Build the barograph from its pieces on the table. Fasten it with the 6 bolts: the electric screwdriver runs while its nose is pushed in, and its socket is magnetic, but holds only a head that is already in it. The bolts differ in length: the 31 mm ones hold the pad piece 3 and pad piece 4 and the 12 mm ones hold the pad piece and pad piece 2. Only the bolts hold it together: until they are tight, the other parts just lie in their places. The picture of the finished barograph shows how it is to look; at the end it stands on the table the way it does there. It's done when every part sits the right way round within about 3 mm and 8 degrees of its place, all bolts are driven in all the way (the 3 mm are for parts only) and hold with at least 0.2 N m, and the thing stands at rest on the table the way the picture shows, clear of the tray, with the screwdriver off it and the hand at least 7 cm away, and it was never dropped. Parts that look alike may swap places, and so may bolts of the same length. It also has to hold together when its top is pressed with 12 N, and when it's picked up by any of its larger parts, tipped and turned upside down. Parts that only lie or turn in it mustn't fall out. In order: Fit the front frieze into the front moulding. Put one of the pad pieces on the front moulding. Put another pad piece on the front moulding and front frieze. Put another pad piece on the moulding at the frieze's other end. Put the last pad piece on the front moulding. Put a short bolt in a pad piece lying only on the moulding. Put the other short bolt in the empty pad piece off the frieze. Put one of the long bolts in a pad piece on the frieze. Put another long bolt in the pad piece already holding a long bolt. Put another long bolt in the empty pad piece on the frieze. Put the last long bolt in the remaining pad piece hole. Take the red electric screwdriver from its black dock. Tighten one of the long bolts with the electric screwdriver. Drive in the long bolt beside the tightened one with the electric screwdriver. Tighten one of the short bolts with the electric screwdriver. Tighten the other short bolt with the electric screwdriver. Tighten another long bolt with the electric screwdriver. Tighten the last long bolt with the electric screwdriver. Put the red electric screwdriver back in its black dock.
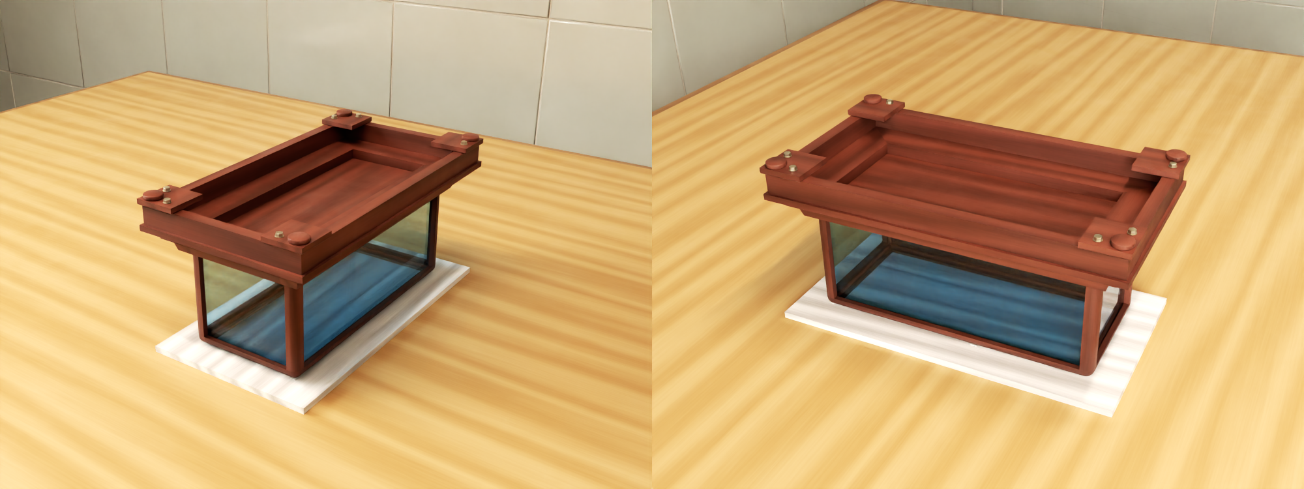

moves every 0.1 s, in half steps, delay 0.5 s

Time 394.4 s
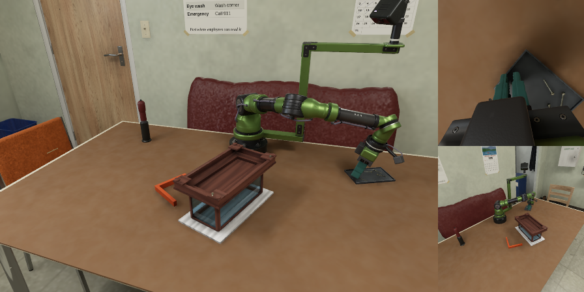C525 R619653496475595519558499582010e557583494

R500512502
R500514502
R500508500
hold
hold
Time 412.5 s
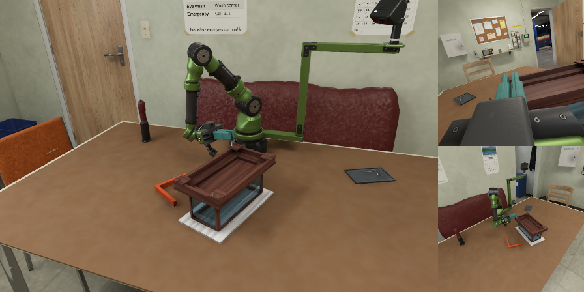C525 R505608496569476432430503428006e478545536

hold
R502502500
R502504500
R500504500
R500506500
R500506500
R500506500
R500508500
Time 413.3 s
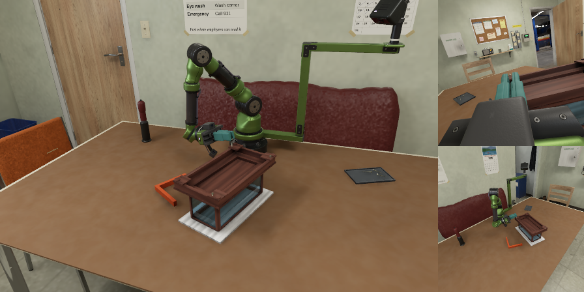C525 R505609496569476432430503428006e478546535

R498510500
R498510500
R500510500
R500508500
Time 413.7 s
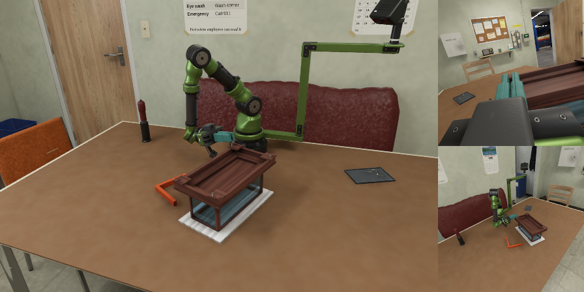C525 R505610496569476432430503428006e477547535

R500506500
R500506500
hold
R500502500
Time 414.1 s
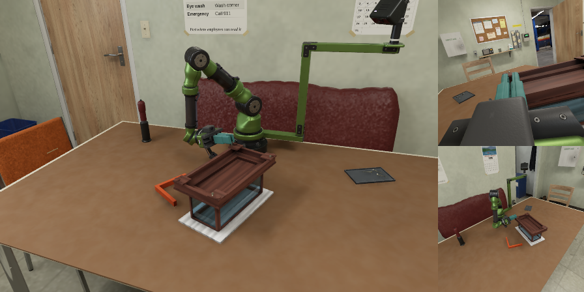C525 R505612496569476432430503428006e475549533

hold
hold
hold
R500500500500500500514
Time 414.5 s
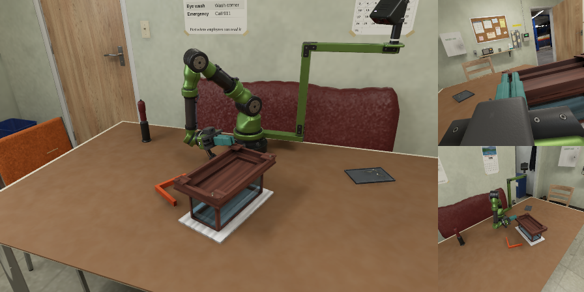C525 R505614496569476432430503428006e475550533

R500500500500500500506
hold
hold
hold
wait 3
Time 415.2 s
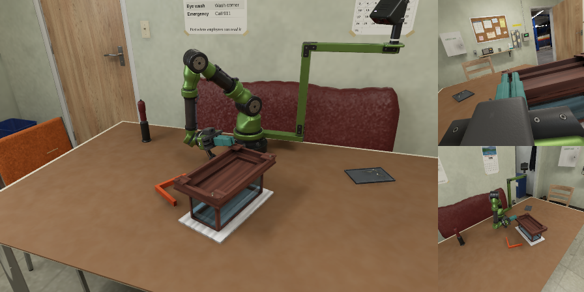C525 R505614496569476432430503428012e475550533

hold
hold
hold
hold
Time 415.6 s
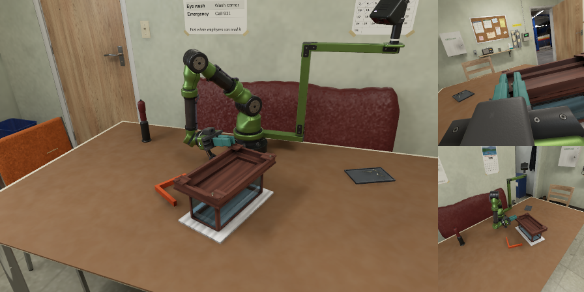C525 R505614496569476432430503428012e475550533

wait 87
R498498502
R493492507
R488486512
R484480515
R485478517
R490486510
hold
hold
R500500500500500500503
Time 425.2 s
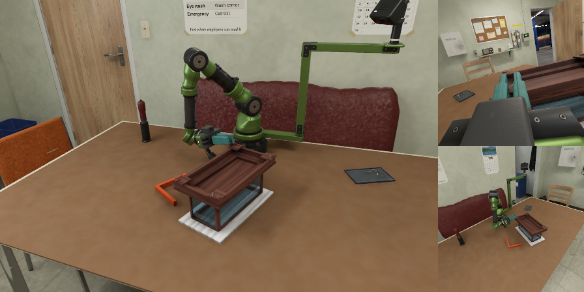C525 R503612498569476432430503428012e475548536

hold
hold
hold
R500500500500500500503
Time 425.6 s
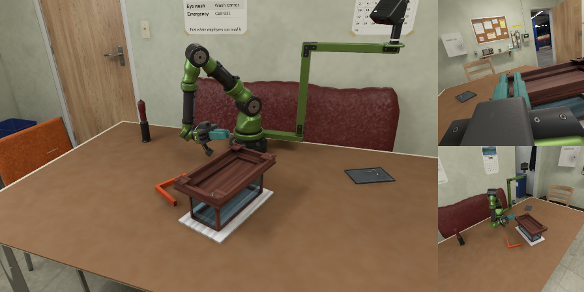C525 R501609499569476432430503428012e476546538

R500500500500500500495
hold
hold
hold
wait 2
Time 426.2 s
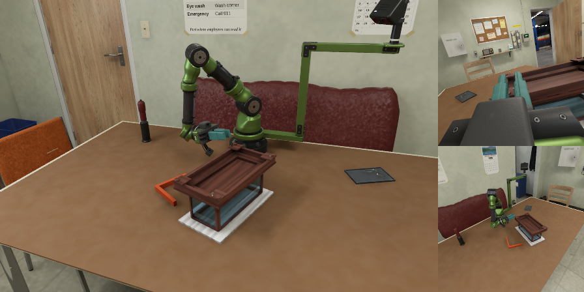C525 R501609499569476432430503428013e476546538

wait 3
R497502496
R488508488504500501500
R476516476511500502500e496504499
R463522462515500504500
R450526448517502503500e493508495
R438528434521506504500
R425528419523510506500e491512493
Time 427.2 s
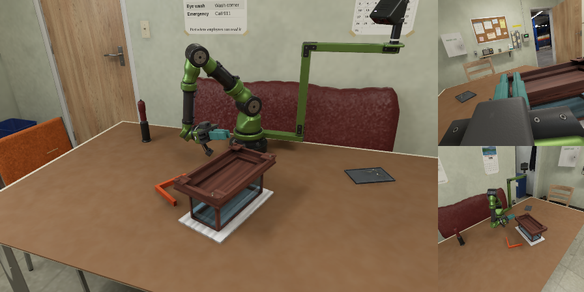C525 R500609499569477432430503428010e476547538

R415524407523512506500e489514496
R405516399523518506500e488516492
R400504391521522504500e490514490
R396490388519526503500e490516490
